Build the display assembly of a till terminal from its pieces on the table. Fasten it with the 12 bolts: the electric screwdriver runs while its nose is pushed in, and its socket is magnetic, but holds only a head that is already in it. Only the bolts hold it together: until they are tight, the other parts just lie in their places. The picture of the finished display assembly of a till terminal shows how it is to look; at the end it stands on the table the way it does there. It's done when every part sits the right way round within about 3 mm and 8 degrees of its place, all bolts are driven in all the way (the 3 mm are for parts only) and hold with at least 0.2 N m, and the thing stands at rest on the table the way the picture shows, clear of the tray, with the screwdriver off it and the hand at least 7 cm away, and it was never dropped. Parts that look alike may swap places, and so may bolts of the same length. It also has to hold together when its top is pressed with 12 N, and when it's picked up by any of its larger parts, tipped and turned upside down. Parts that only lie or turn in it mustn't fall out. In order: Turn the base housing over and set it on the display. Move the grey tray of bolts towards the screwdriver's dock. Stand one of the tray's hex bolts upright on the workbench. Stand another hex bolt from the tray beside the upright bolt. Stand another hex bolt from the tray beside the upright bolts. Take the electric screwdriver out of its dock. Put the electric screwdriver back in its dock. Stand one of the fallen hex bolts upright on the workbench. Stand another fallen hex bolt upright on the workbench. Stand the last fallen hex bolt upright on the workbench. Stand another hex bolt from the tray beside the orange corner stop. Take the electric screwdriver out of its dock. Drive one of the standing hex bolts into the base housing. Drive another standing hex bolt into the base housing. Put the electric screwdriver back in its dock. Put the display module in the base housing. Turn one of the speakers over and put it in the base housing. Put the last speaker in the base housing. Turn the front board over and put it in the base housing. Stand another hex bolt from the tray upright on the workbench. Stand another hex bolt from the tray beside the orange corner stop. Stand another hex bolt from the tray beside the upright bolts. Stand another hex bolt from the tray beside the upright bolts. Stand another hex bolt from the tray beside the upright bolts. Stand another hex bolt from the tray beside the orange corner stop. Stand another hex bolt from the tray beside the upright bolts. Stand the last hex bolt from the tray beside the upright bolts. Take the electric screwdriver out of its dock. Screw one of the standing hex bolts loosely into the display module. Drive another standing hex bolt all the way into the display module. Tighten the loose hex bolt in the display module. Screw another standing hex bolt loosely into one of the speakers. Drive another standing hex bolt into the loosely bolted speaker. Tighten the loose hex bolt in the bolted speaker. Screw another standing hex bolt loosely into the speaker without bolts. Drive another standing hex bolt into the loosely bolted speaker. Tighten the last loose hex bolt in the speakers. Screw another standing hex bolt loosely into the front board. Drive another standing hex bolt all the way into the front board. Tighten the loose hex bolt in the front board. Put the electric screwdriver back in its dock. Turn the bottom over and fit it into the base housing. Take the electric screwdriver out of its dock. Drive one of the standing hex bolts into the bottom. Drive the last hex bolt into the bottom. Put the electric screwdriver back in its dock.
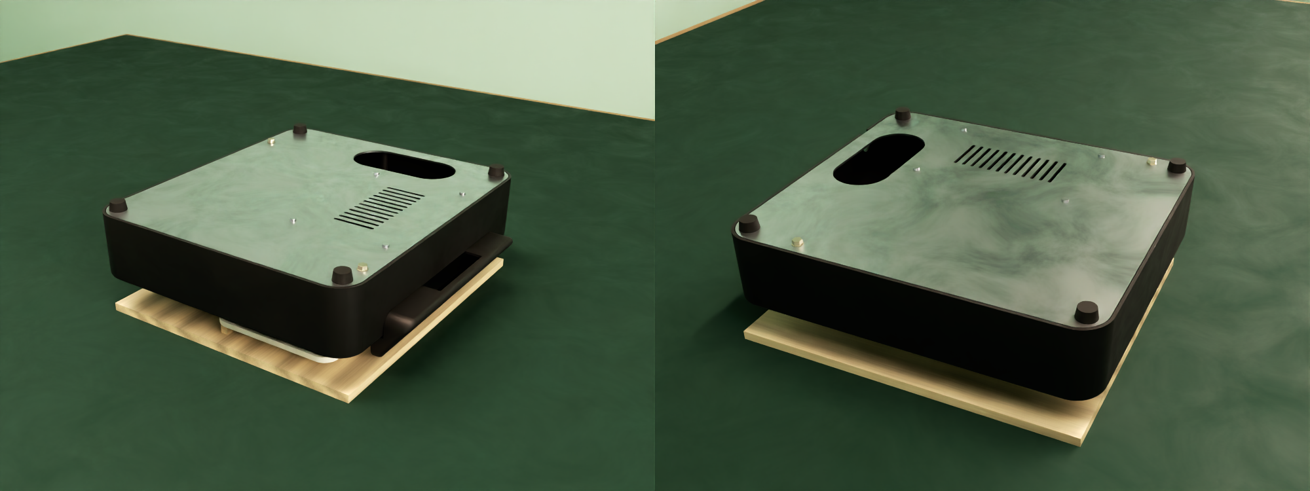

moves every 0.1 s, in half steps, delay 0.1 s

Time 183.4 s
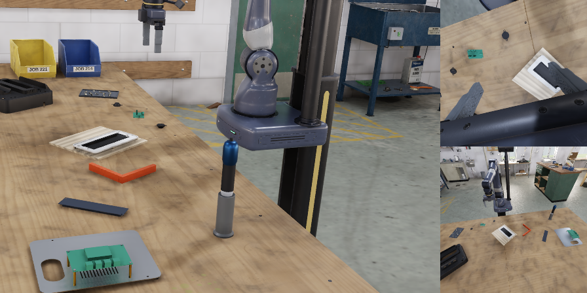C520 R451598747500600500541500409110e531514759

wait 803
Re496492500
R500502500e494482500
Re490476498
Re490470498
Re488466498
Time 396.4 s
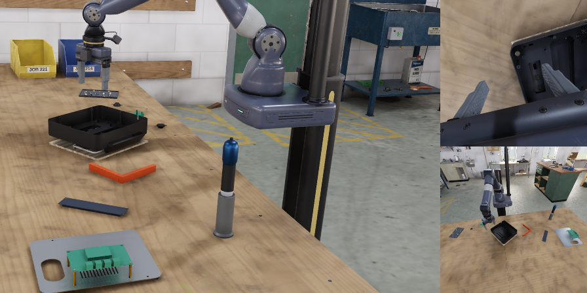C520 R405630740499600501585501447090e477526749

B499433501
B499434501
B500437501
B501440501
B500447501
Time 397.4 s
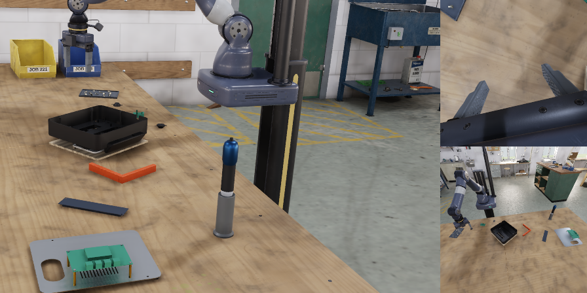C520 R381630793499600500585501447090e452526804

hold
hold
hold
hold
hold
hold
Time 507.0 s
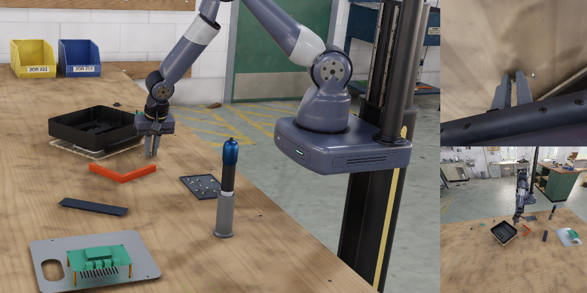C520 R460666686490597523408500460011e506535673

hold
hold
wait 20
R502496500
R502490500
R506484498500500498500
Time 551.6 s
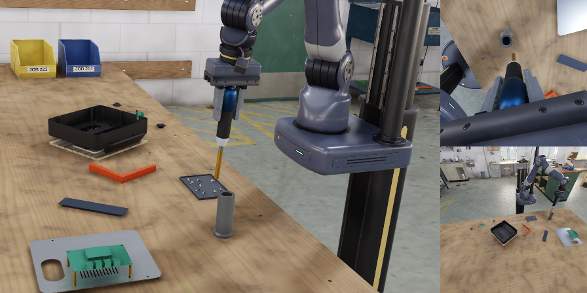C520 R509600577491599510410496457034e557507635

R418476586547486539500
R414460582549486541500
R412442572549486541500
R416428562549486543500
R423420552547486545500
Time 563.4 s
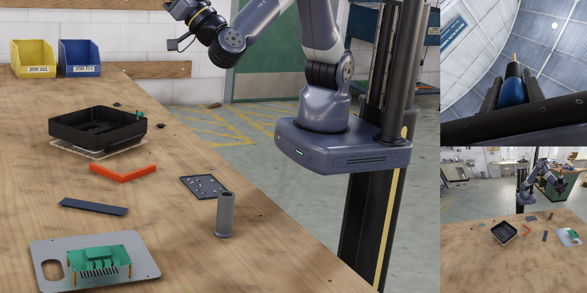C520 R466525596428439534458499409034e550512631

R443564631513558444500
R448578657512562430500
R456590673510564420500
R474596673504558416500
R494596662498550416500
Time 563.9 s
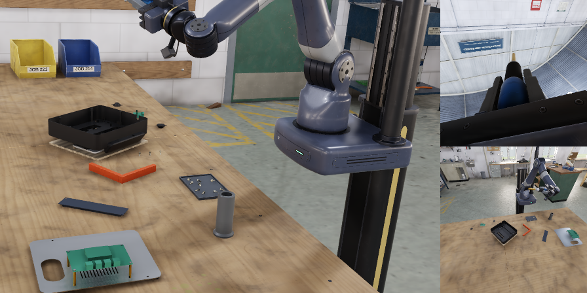C520 R451545633431475568429542443034e544510639

R510600650492542414500
R517600636486536414500
R527598617478528417500
R536598603472520421500
R542592585466512427500
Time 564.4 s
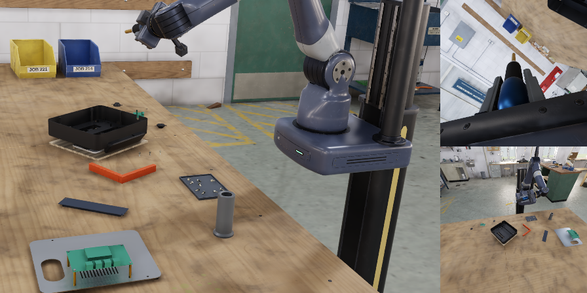C520 R453572671463529588465583457034e538509651

R544584567460506433500
R545574553451500441500
R541564539447496449500
R533554525447492459500
R528548515445488467500
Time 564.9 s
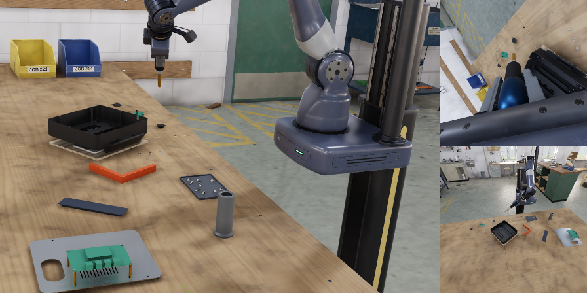C520 R465595689498575566512566425034e537507664

R520538508443484479500
R510528504442482489500
R502514502448482499500
R494504502456484507500
R492500502466488509500
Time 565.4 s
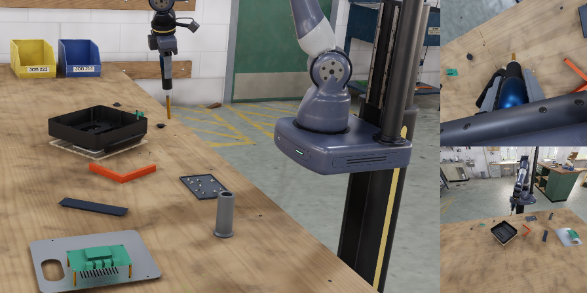C520 R469605691508597523532520407034e538506675

R494498502478492507500
R496496502490494504500
hold
R502498500500500500500
hold
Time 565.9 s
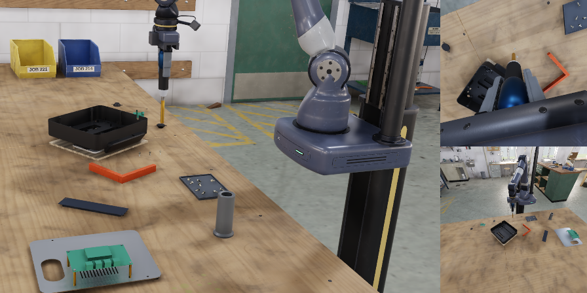C520 R467606692501600501539500408034e539506679

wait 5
R500502500500502500500
R498512500500508500500
R496528500498518500500
R496548502498530500500
R494560504500536500500
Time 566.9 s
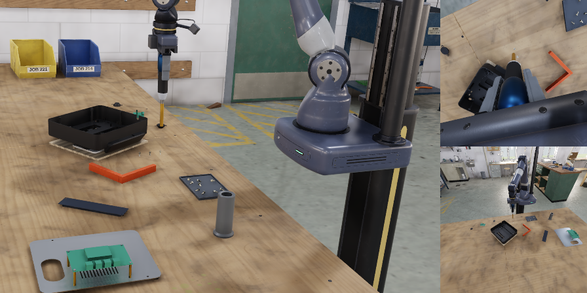C520 R466609691501600500533500405034e537507680

R494564504500534500500
R494554502500526500500
R498536500500516500500
R500516500500508502500
R502504500
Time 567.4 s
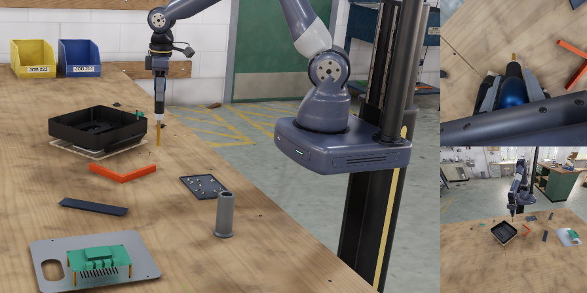C520 R464625692502600500506500400034e528513681

R502498500500500500500
hold
hold
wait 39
R504498498
R510500498
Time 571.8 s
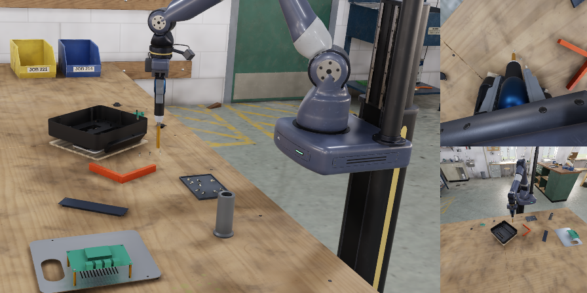C520 R464626692501600500505500400034e528513681

R512500498500500502500
R512500498
R510500498
hold
hold
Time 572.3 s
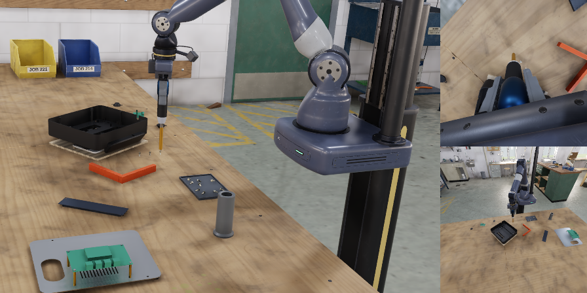C520 R467626691500600500505500400034e529512681

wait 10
R500500498
R500502496
R500502498
R500502500
R502500500
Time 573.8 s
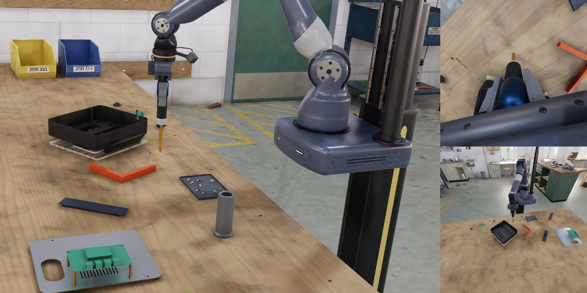C520 R466627691500600500505500400034e529513681

hold
R504500500
hold
hold
hold
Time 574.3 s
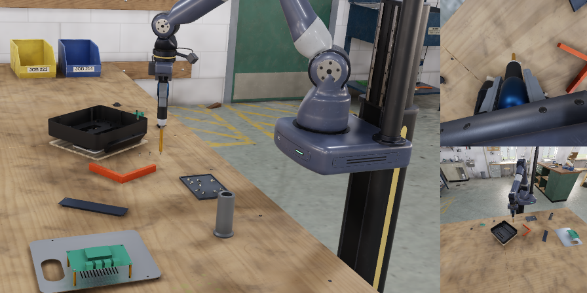C520 R467628691501600500505500400034e529513681

hold
hold
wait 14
R498498502
hold
hold
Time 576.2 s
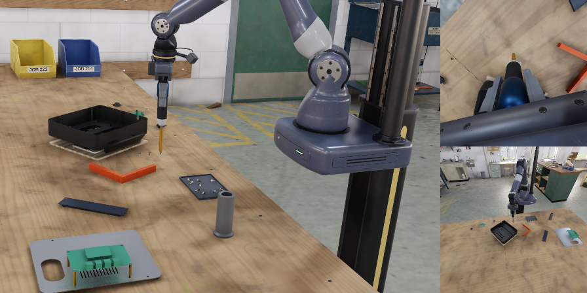C520 R467628691501600499505499400034e528513681

hold
R500496500
hold
R502494500
R502486500
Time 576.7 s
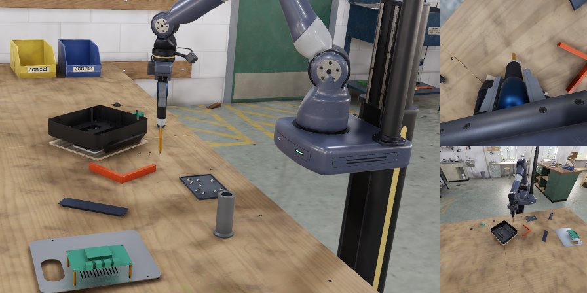C520 R466628691500600500505500400034e528513681

R502474500
R500466500
R502462500
R504468500
R504482500
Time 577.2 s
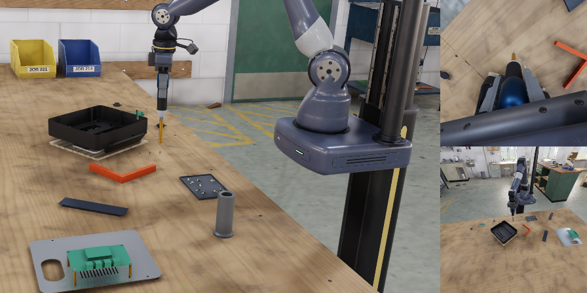C520 R466620691500600500505500400034e532510681

hold
R500498500
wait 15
R502504500500496500500
R502512500500492500500
R500520500500490502500
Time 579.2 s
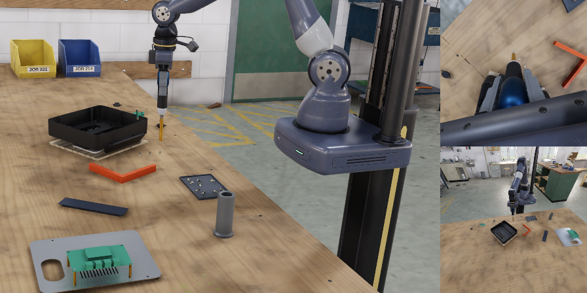C520 R467620691501600500507500400034e533510680

R502524500500488502500
R502524500500488500500
R502520500500488500500
R500510500500492500500
R502502500
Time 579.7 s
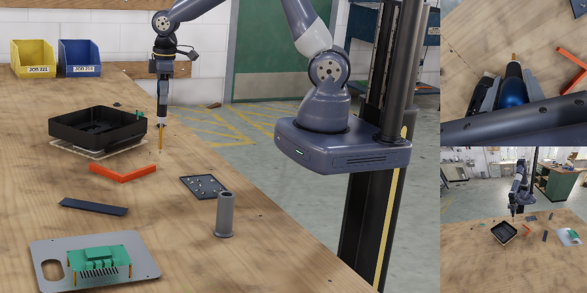C520 R466626691500600500517500402034e529512681

hold
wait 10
R502498500
R502500500
hold
R502500502
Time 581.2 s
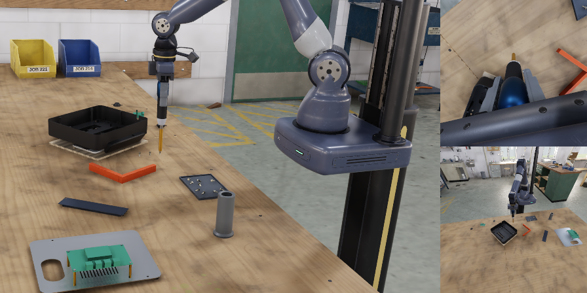C520 R467627691500600500519500402034e529512681

R502500500
R500500500
hold
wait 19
R500500498
hold
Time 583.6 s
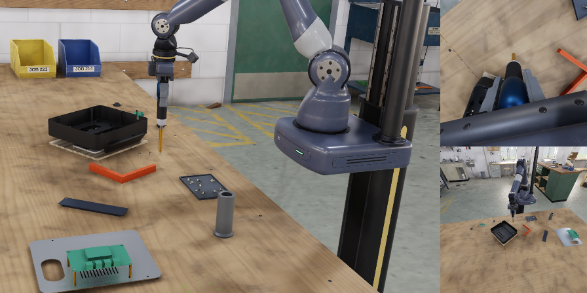C520 R466628691500600500519500402034e528513681

R502498500
hold
R502496500
R500494500500488500500
R502494500500474500500
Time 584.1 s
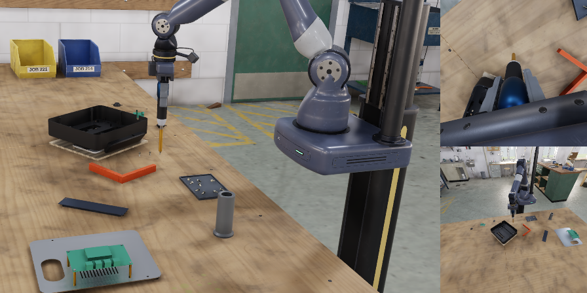C520 R467628691500600500519500402034e529513681

R502496500500480500500
R502496500500492500500
R500498502
hold
R502500500
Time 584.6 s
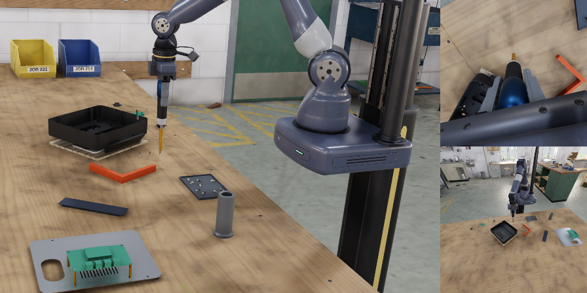C520 R466627691500600500531500405034e529513681

hold
hold
R502500500
hold
hold
